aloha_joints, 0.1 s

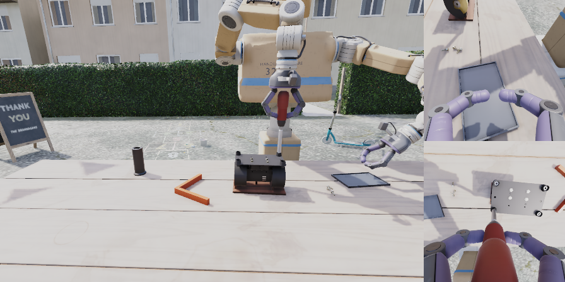R joints 116 -2 -119 73 -70 32 -105, 438 -95 228, -2 -2 -100, -1 -100 2, 23, tips 0 -20 130, 0 19 130. L joints 68 43 -93 71 -53 34 117, 392 206 56, -13 -70 -70, -99 9 9, 12, tips 0 14 130, 0 -14 130. Torso joints 509. Base. Camera 1156 -267 366, -96 -7 -28, -7 100 -2
[1.192, 0.748, -1.620, 1.244, -0.920, 0.591, 2.038, 0.09, 0.000, 0.014, 0.130, 0.000, -0.014, 0.130, 2.020, -0.040, -2.072, 1.274, -1.219, 0.567, -1.836, 0.18, 0.000, -0.020, 0.130, 0.000, 0.019, 0.130, 0.509, 0.000, 0.000, 0.000]

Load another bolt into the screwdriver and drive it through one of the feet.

[1.192, 0.747, -1.621, 1.241, -0.920, 0.592, 2.037, 0.10, 0.000, 0.015, 0.130, 0.000, -0.014, 0.130, 2.014, -0.040, -2.073, 1.275, -1.216, 0.562, -1.834, 0.06, 0.000, -0.007, 0.122, 0.000, -0.003, 0.117, 0.509, 0.000, 0.000, 0.000]
